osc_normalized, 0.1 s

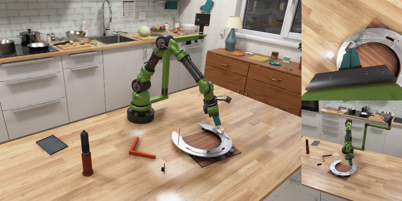R 429 192 103, 21 35 -91, 68 -73 -12, 6. Camera 1101 -796 747, -71 56 -42, 61 79 3

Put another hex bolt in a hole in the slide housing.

[0.003, 0.006, -0.047, 0.012, -0.007, 0.014, 1.00]
